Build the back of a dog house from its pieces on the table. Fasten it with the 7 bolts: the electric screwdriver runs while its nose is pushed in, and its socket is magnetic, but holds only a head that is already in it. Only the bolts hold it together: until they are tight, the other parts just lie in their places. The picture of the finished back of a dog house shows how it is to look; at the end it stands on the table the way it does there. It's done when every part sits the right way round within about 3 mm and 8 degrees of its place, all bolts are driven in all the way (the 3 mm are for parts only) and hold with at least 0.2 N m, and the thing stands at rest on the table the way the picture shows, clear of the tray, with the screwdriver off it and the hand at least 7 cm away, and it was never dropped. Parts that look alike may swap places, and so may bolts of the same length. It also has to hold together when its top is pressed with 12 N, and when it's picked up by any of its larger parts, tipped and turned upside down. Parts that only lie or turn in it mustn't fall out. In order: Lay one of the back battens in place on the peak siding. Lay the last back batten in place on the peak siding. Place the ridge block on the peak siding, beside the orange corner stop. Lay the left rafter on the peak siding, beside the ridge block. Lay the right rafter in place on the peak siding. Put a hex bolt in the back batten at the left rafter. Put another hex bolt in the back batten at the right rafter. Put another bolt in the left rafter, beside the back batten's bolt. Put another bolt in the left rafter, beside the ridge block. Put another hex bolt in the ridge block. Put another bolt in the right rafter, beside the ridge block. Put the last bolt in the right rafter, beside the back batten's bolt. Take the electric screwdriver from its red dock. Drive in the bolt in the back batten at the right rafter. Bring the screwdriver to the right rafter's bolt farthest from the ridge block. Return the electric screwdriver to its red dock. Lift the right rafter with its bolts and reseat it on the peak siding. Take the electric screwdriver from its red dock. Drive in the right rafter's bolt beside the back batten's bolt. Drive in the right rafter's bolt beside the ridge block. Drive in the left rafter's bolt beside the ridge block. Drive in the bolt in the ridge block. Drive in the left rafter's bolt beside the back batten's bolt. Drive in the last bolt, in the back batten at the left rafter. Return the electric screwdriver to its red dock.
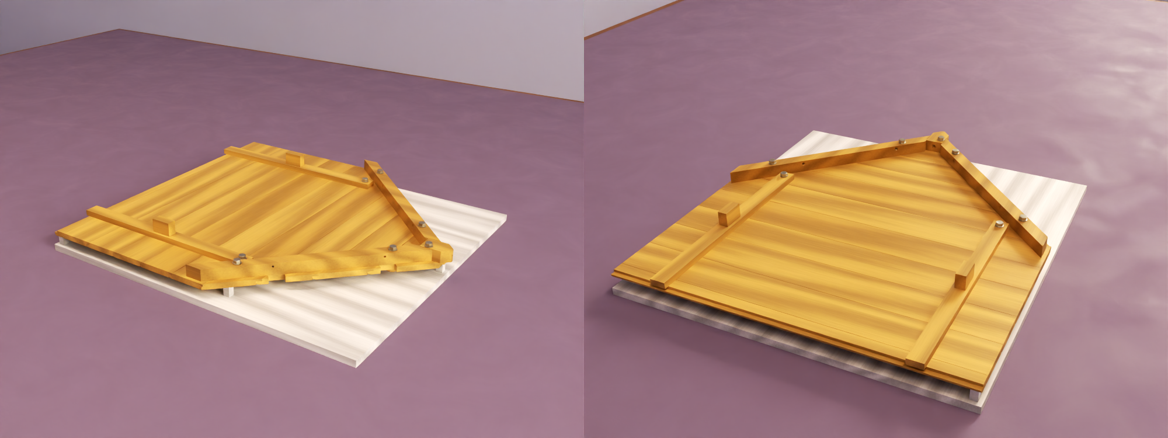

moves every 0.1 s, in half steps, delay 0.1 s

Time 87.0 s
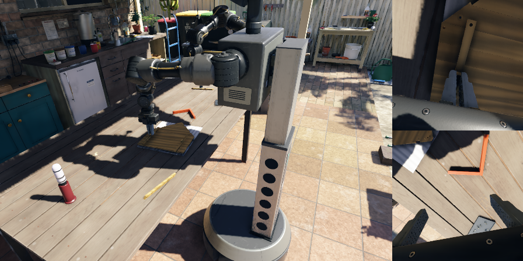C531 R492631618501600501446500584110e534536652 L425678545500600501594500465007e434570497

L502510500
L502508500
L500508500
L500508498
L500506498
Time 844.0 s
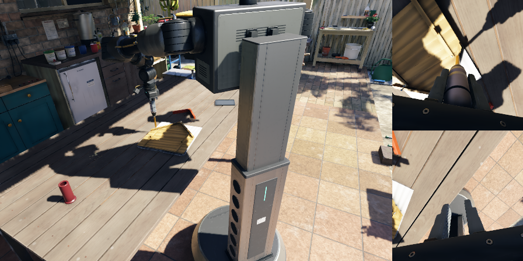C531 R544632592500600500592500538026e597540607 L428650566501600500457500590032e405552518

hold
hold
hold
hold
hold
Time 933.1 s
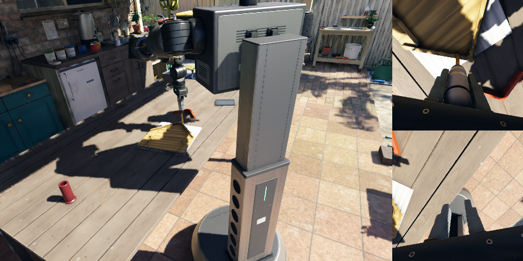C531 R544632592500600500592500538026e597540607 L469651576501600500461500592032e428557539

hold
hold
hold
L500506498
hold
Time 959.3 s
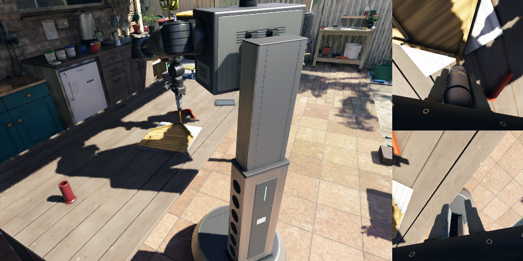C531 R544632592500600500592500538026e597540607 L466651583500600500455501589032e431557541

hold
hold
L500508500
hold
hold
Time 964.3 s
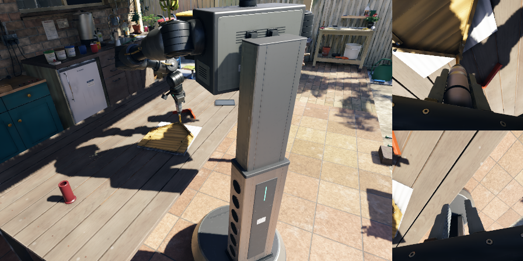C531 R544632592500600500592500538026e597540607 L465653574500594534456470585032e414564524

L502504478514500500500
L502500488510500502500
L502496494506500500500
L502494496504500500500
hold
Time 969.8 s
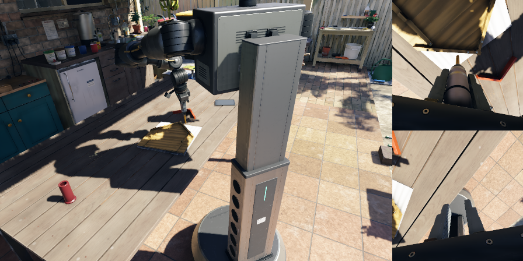C531 R543632592500600500592500538026e597540607 L475646558503597523466479592032e415560527

L544494446466514506500e561450565
L528498462476508504500e546466542
L516500478486504502500
Le512492510
L500500496
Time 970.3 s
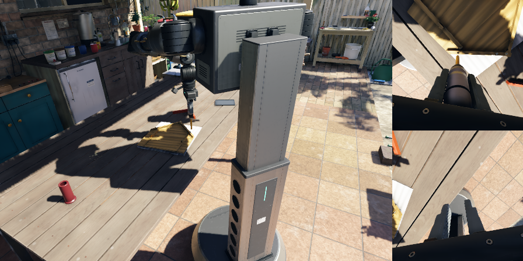C531 R544632592500600500592500538026e597540607 L484645548500600500475500597032e429551541

hold
hold
hold
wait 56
L498502500
L492510500
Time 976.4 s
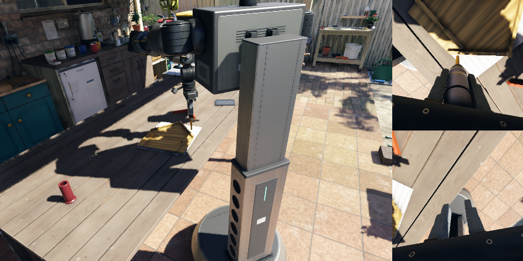C531 R544632592500600500592500538026e597540607 L484645548501600500475500597032e429550541

L488514500
L488512498
L494510498
L498508500
L500504502
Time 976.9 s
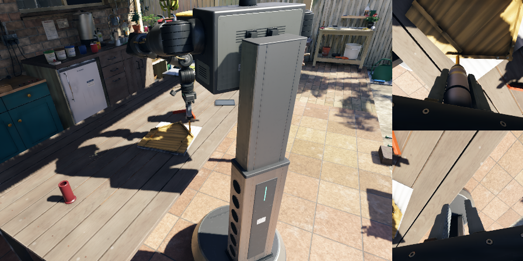C531 R543632592500600500592500538026e597540607 L481648548501600500475500597032e427553539

L502502502
L502504500
L502504500
L500504500500500500500
hold
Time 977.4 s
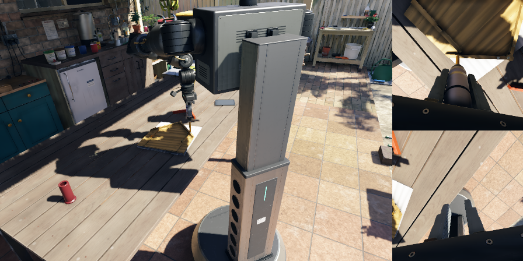C531 R544632592500600500592500538026e597540607 L482649548501600500475500597032e428553539

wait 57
L500502500
L500500500
L500496500
L500496500
L502492500
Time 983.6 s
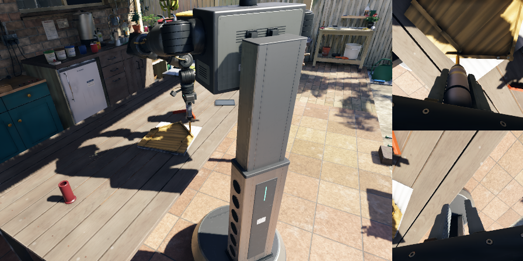C531 R544632592500600500592500538026e597540607 L482649548501600500475500597032e428553539

L506490500
L508490502
L508492502
L504494502
hold
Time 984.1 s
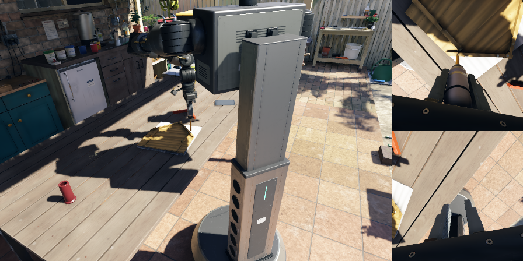C531 R544632592500600500592500538026e597540607 L483647549501600500475500597032e428552540

hold
hold
hold
hold
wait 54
L498500496
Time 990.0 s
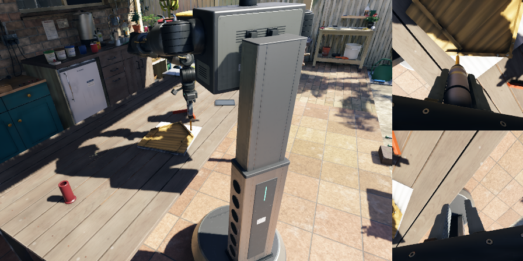C531 R544632592500600500592500538026e597540607 L483647549501600500475500597032e429552540

L496504494
L498506494
hold
L502500498
hold
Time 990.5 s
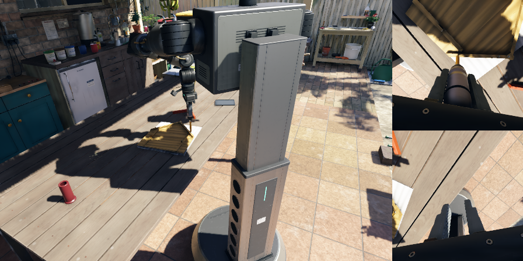C531 R544632592500600500592500538026e597540607 L483648548501600500475500597032e428553540

hold
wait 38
L500500500
L498500502
L498502502
L498502500
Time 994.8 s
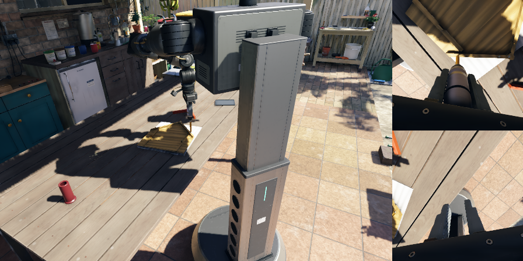C531 R544632592500600500592500538026e597540607 L483649548501600500475500597032e428553540

L498502500
hold
L498502500
L498502500
hold
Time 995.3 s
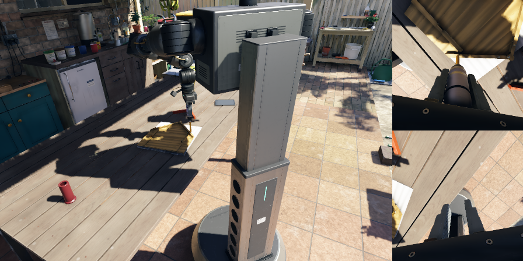C531 R544632592500600500592500538026e597540607 L482649548501600500475500597032e428553539

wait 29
L498502500
hold
hold
hold
hold
hold
hold
hold
hold
hold
hold
hold
hold
hold
hold
hold
hold
hold
hold
hold
hold
hold
hold
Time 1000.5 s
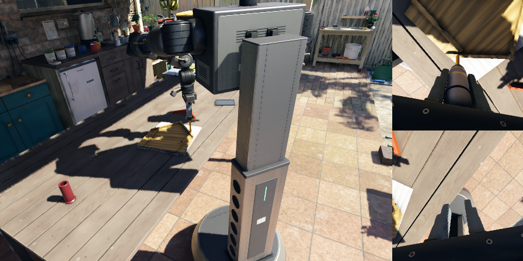C531 R544632592500600500592500538026e597540607 L482649548501600500475500597032e427554539

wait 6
L498500500
hold
L500500500
hold
hold
L500502498
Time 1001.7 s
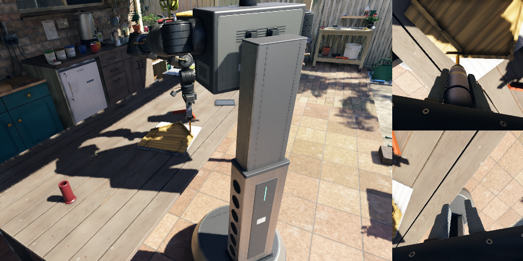C531 R544632592500600500592500538026e597540607 L482649548501600500475500597032e428553539

L502502498
L502502496
hold
L502500498
hold
hold
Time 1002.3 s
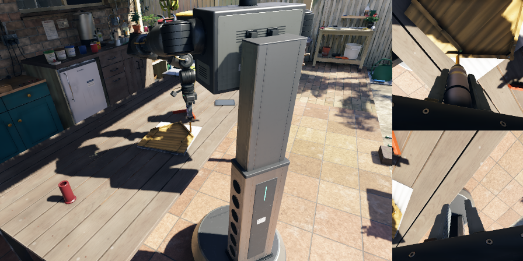C531 R544632592500600500592500538026e597540607 L482649548501600501475500597032e428554539

L500500498
hold
hold
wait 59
L500502500
hold
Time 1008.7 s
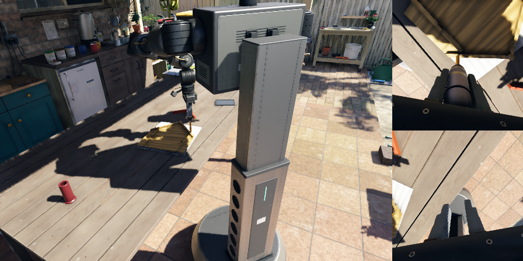C531 R544632592500600500592500538026e597540607 L482649548501600501475499597032e428554539

L500500502
hold
L498502502
L498504502
L498506500
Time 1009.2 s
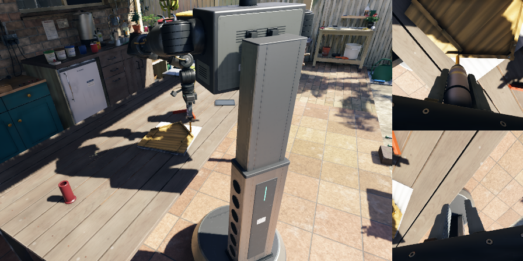C531 R544632592500600500592500538026e597540607 L482649548501600500475500597032e428554540

L500508500
L500508500
hold
L498506502
hold
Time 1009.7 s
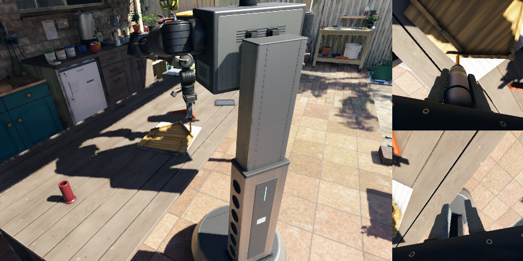C531 R544632592500600500592500538026e597540607 L482650548500600500475500597032e428554540

hold
hold
hold
hold
hold
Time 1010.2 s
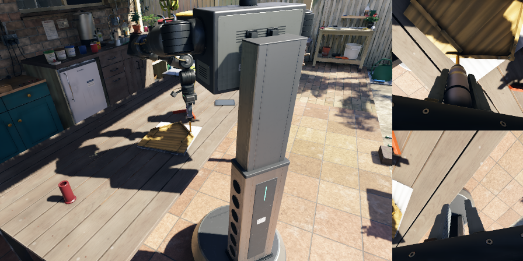C531 R544632592500600500592500538026e597540607 L482650548500600500475500597032e428554539

L500504500
hold
L500506500
hold
hold
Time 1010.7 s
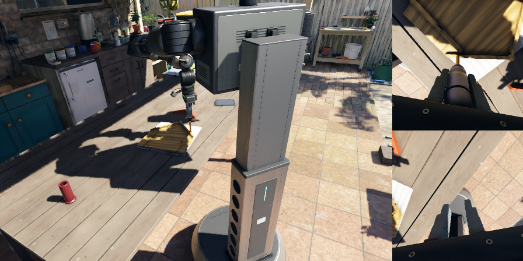C531 R544632592500600500592500538026e597540607 L482650548500600500475500597032e428554539

hold
L502504500
hold
hold
hold
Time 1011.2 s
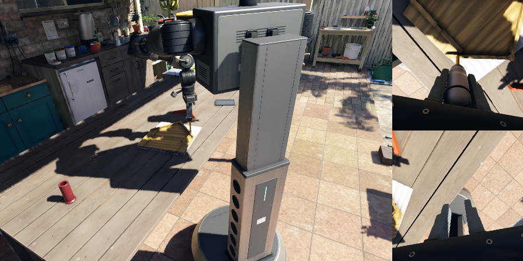C531 R544632592500600500592500538026e597540607 L482650548500600500475500597032e428555540

L500506502
hold
L498506500
hold
hold
